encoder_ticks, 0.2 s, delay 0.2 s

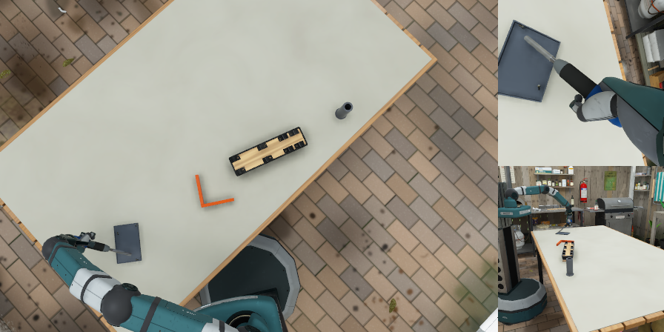R joints -55 76 52 45 -94, 464 519 55, 57 -23 -79, -64 47 -60, 0, tips 36 63 103, 19 35 71, 5 36 69. Torso joints 710. Base. Camera 432 -86 1386, 11 -3 -99, -22 -98 1
1421,2913,2640,2558,981,0,36,63,103,19,35,71,5,36,69,710,0,0,2048

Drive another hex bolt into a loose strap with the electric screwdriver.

1415,2906,2652,2563,979,0,34,65,101,21,45,58,6,45,54,710,0,0,2048
